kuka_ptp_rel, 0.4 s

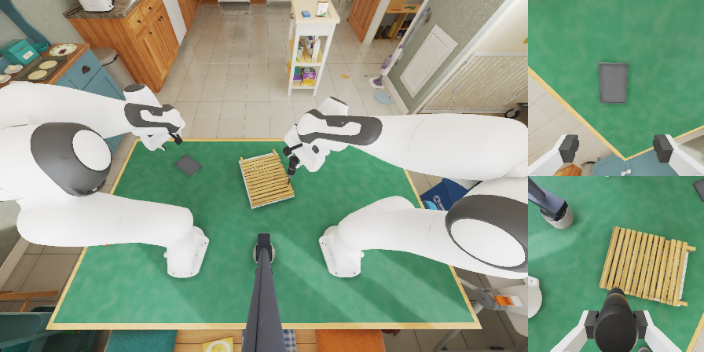R joints 23 -27 5 157 36 57 -115, 343 -132 1029, -23 40 -89, 87 50 0, 36. L joints 1 -13 -14 148 -5 45 46, 479 450 999, 0 0 -100, -82 57 0, 80. Head 0 60. Camera -93 0 1656, 50 0 -87, 0 -100 0

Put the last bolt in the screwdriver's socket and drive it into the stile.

R: PTP_REL {A1 -0.10, A2 -0.09, A3 -0.15, A4 0.15, A5 -0.10, A6 0.04, A7 -0.18}
R: GRIP(26.3)
